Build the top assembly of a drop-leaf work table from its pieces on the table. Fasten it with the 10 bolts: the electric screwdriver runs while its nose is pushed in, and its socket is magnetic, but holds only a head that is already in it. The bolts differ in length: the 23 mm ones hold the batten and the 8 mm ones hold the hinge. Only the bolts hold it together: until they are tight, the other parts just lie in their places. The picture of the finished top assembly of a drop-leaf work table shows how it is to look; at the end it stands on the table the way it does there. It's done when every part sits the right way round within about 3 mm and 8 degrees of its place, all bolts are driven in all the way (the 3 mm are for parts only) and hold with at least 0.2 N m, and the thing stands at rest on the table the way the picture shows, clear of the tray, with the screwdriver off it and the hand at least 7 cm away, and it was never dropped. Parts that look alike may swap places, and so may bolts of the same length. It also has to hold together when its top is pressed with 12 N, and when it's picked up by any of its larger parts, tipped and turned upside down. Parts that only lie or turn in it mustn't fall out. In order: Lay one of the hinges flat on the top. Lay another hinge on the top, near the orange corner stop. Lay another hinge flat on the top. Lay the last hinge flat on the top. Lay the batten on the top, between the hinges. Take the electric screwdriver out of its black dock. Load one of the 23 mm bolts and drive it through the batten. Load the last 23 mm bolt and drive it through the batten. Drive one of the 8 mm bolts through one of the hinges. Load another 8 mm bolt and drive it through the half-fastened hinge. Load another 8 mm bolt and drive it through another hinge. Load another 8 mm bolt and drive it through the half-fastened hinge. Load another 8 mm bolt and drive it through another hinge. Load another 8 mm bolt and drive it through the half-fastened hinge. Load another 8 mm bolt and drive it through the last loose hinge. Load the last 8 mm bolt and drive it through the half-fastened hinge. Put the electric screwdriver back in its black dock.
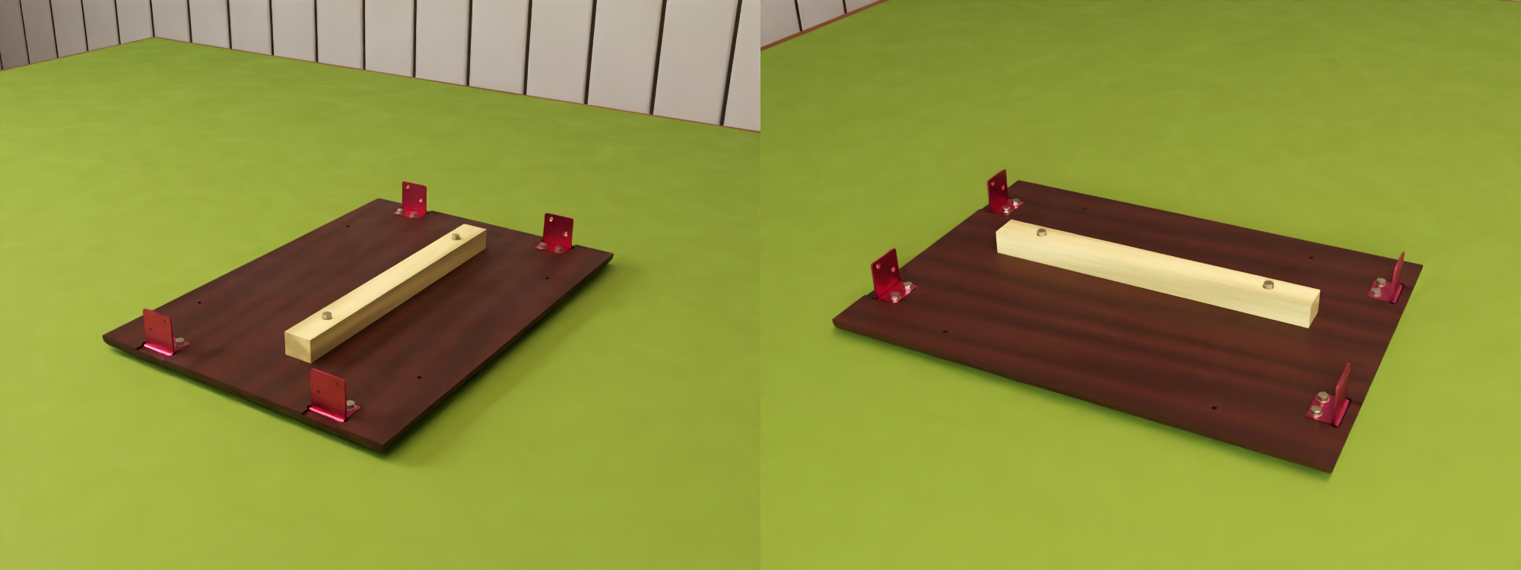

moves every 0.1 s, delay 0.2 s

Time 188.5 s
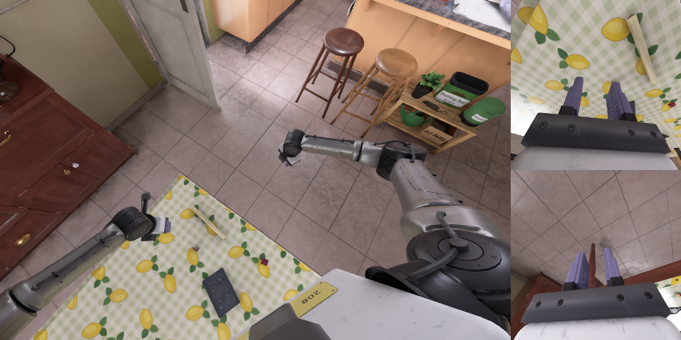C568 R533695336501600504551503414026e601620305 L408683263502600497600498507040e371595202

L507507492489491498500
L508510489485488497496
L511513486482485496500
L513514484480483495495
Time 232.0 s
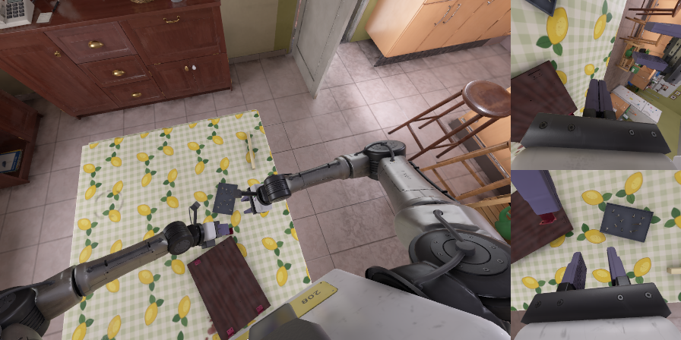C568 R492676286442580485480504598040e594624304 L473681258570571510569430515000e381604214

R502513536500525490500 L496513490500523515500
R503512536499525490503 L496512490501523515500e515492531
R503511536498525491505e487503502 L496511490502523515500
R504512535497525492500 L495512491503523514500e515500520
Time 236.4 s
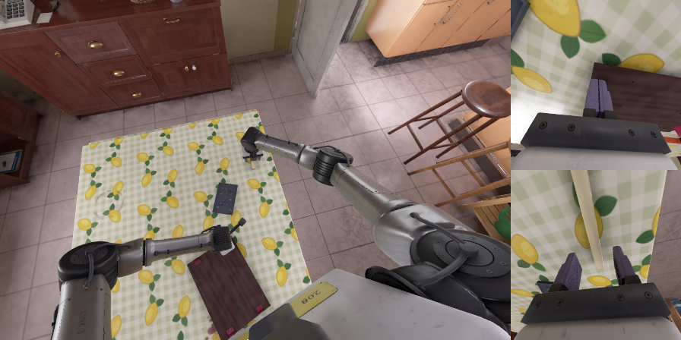C568 R498705345497600503599503513053e558632303 L464714248492599493555499416000e403619233

L500501500
L500502500
L500502500
L500502500
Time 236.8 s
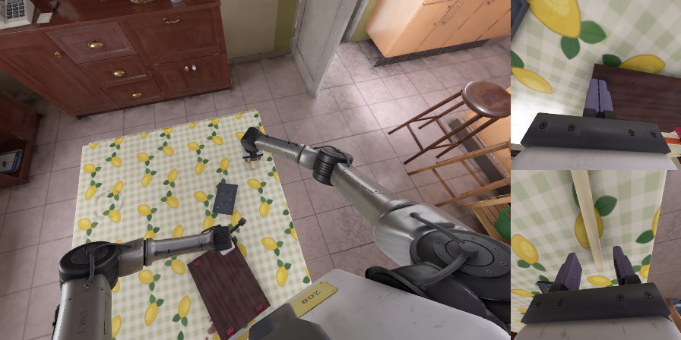C568 R498705345497600503599503513053e558632303 L464714248492599493555499416000e403619233

hold
L501500501
hold
L501500501501500498500
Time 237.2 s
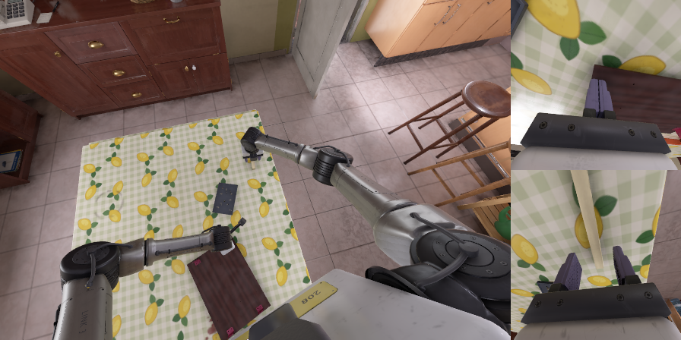C568 R498705345497600503599503513053e558632303 L464715248492599493555499416000e404619233

L500500500502501496500
L500501500503501495500
L500501500503500496500
L500501500502500497500
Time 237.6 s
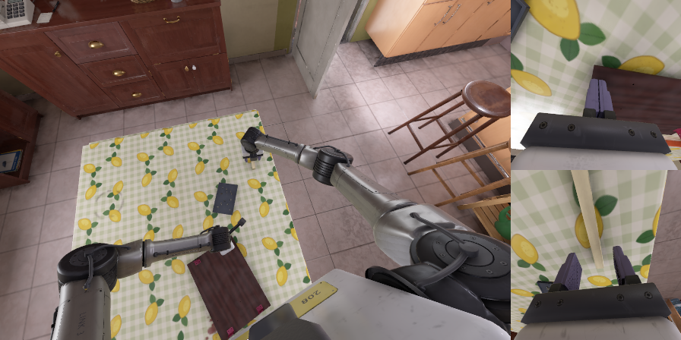C568 R498705345497600503599503513053e558632303 L465715249495600495554498416000e403619232

L500501499
hold
hold
hold
hold
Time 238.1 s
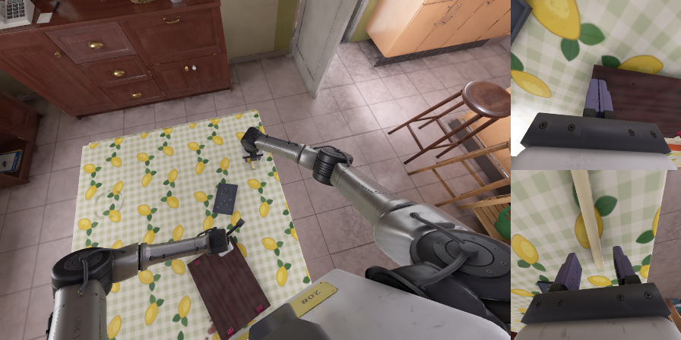C568 R498705345497600503599503513053e558632303 L465715248499600497554498416000e401619230

hold
hold
hold
hold
hold
hold
hold
L500501499500500500526
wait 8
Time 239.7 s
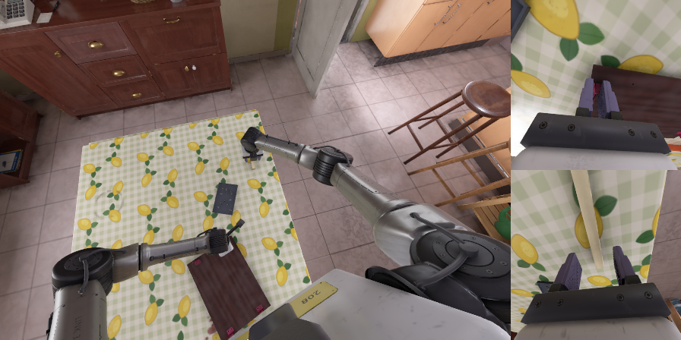C568 R498705345497600503599503513053e558632303 L465715248499600497554498416017e401619230

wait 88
R500501500500500500497
R500503499
R500505498500500500490
R501509498
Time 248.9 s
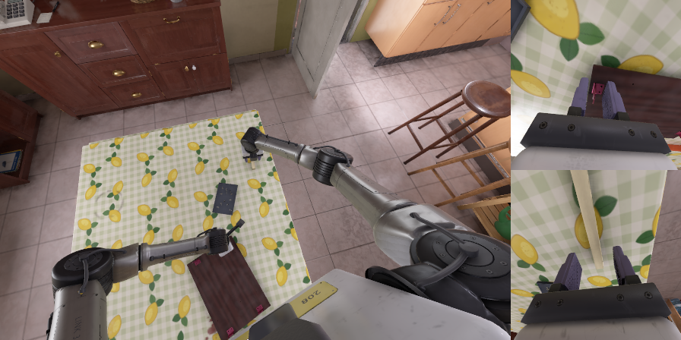C568 R498706345497600503599503513053e558632303 L465715248499600497554498416026e401619230

R501513497500501500491
R501515497
R500514497
R500510499
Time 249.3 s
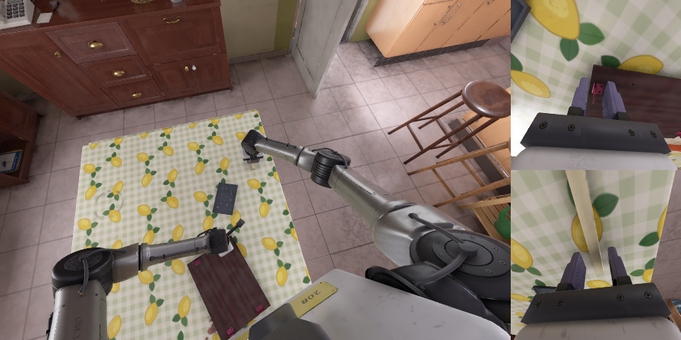C568 R498710343497600503599503513038e557633302 L465715248499600497554498416026e401619230

R500507500
R500505501
hold
hold
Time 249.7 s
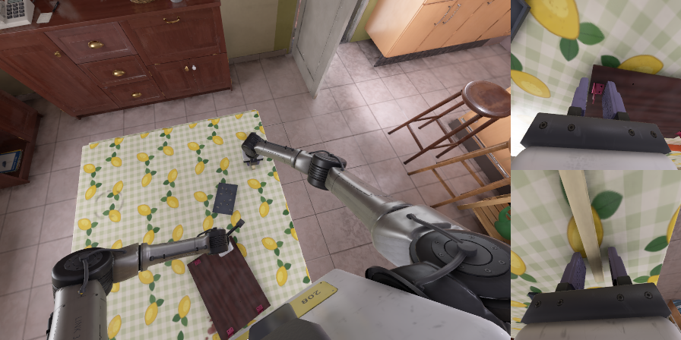C568 R498715343497600503599503513038e554634300 L465715248499600497554498416026e401619230

R500500500500500500462
hold
hold
hold
hold
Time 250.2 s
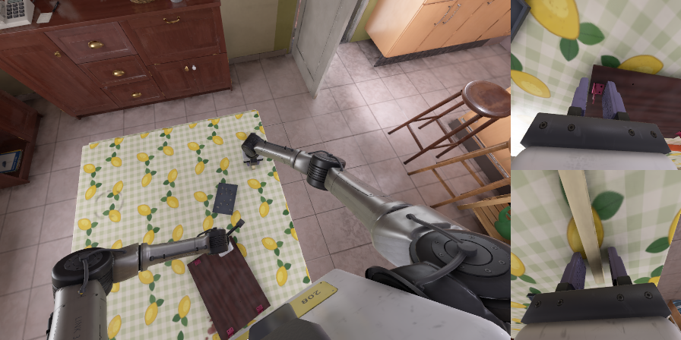C568 R498715343497600503599503513035e553634300 L465715248499600497554498416026e401619230

hold
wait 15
R500499500 L500499500
R500496500 L500496500
R500490501 L500491501
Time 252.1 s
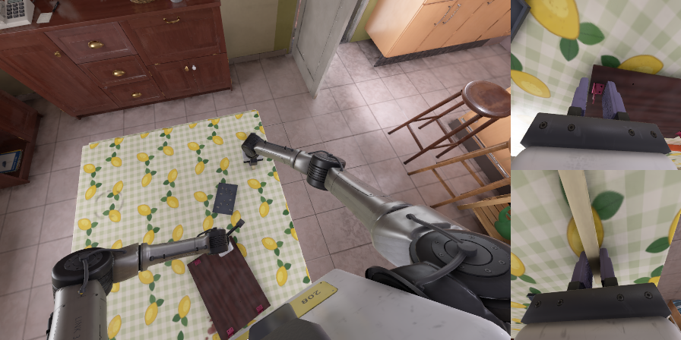C568 R498715343497600503599503513015e553634300 L465715248499600497554498416026e401619230

R500482501 L500483501
R500475500 L500478501
R499467500 L499476501
R498460501e516489513 L500478501
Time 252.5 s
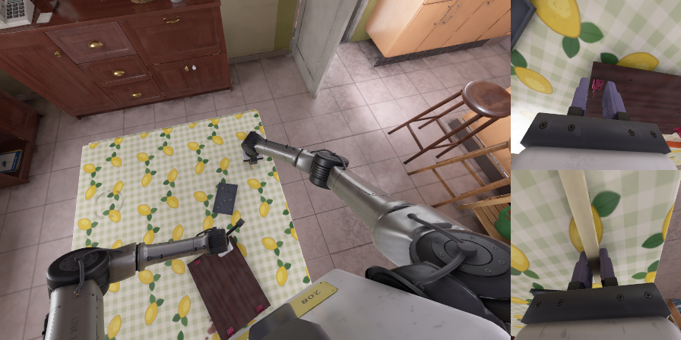C568 R498710343497600503599503513015e556634301 L465711248499600497554498416026e399617230

R499455502 L500483501
R500453501 L500490500
R501451500
R501449499
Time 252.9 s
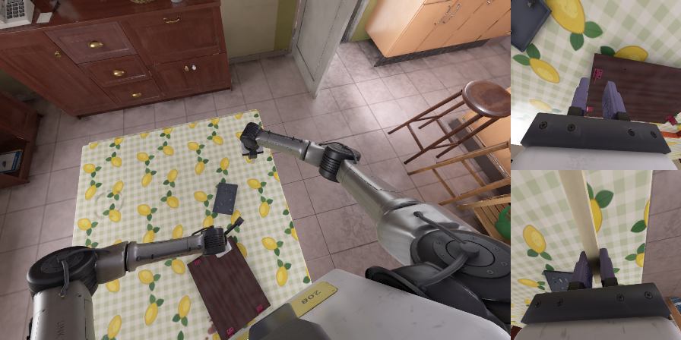C568 R498693344497600504599503513015e564630306 L465701249499600497554498416026e396612231

R500448500
R499449501e505482513
R498449500
R499450500
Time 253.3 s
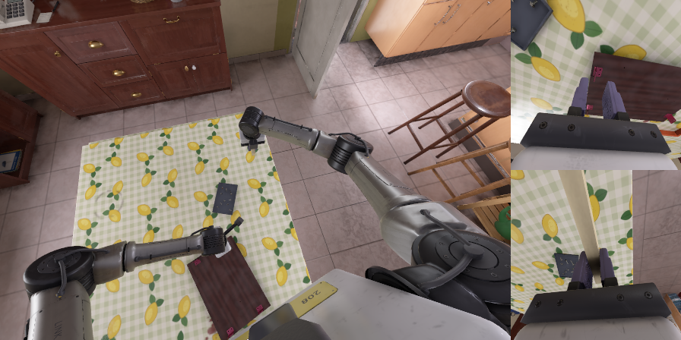C568 R498671343497600504599503513015e570624310 L465700249499600497554498416026e396612231

R500456500
R501464500
R501476500
R500486500
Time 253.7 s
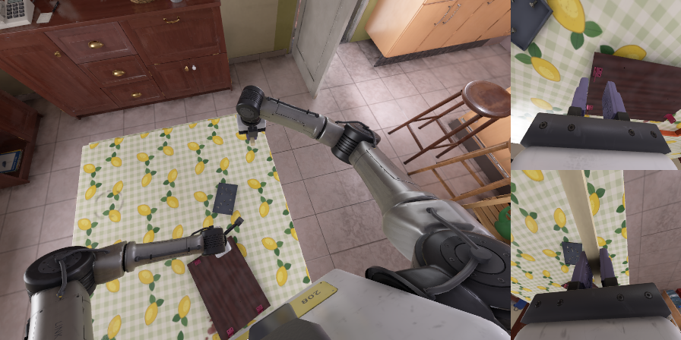C568 R498650343497600503599503513015e571617315 L464700249499600497554498416026e396612231

R500495499
hold
R500500500
hold
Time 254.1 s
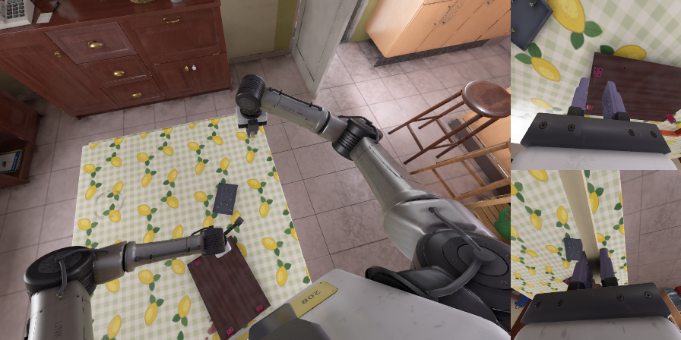C568 R498643343497600503599503513015e571614317 L464700248499600497554498416026e396612231

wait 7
B500500499
B500500495
B501500490
B502500485
B502499481
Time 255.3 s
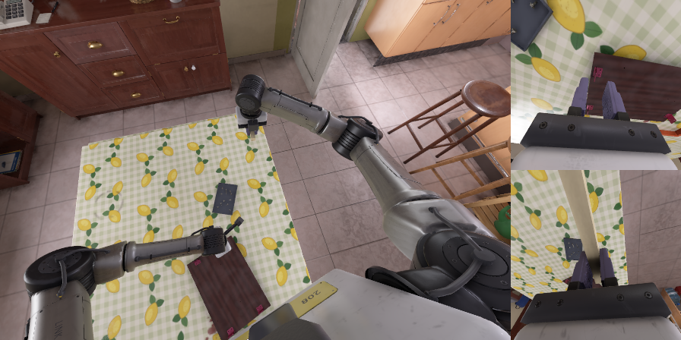C568 R498643343497600503599503512015e571614317 L465700249499600497554498416026e396612231

B502499476
B503500470
B503499465
B504499461
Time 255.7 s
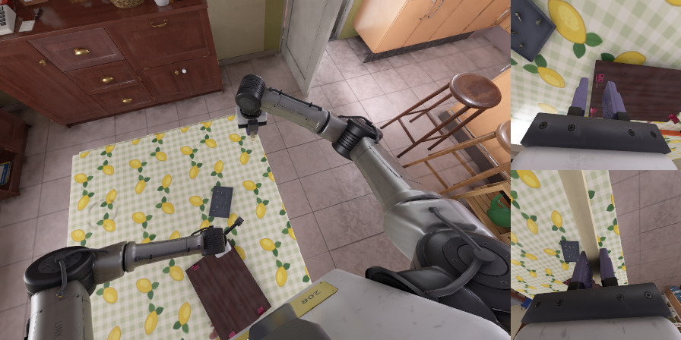C570 R501644341497600503599503511015e573616313 L466702247499600497553498415026e397614230

B505500457
B505499453
B506499449
B507500444
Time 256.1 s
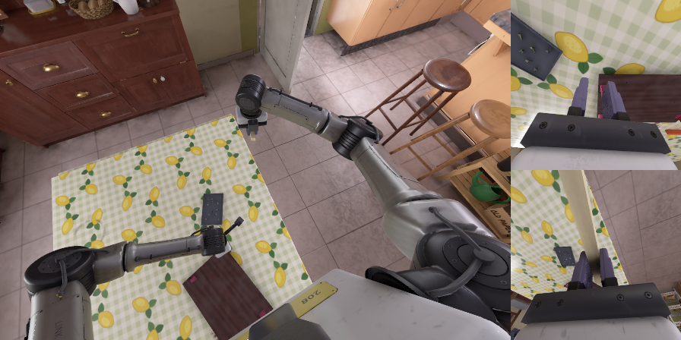C569 R501644346497600503599503512015e574615319 L467701252499600497553498415026e398613234

B508500440
B508501437
B509501434
B510501431
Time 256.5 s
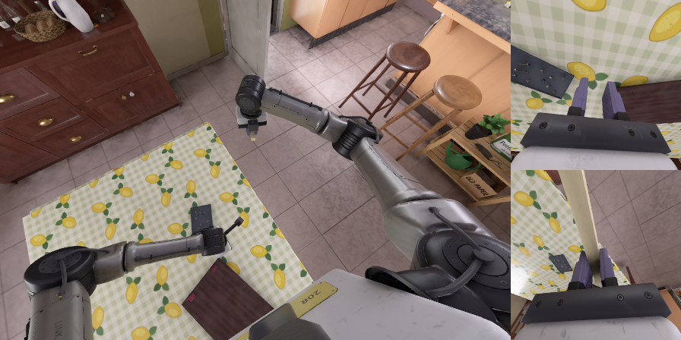C569 R502642347497600503599503511015e574614320 L467700253499600497553498415026e398612237

B511502428
B511503425
B512504423
B513505421
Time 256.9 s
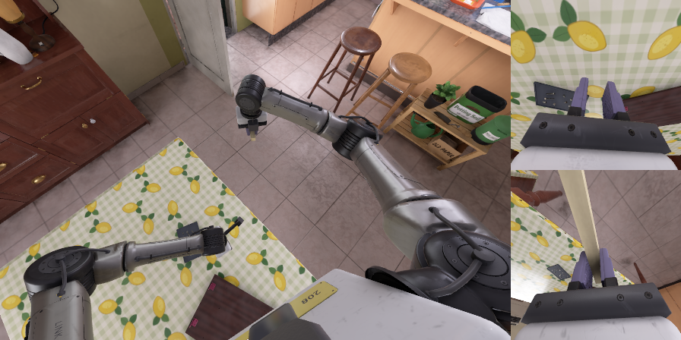C569 R505639342497600503599503510015e577611314 L469697248499600497552498415026e400609232

B513506419
B512507418
R500500500500500499500 B512507417
B513508416
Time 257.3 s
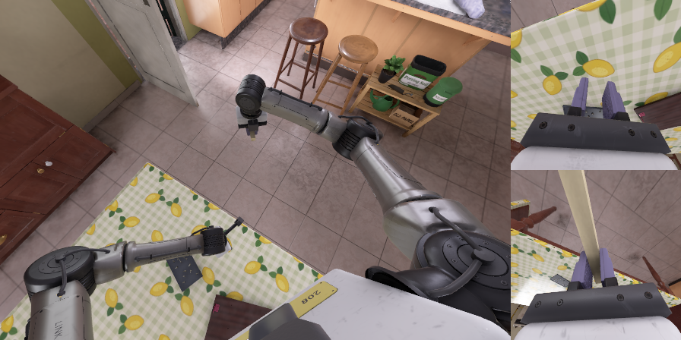C569 R504641345497600503599503510015e576612316 L468698251499600497552498414026e399610235

B512510415
B511511414
B510511414
R501500500 B510512415
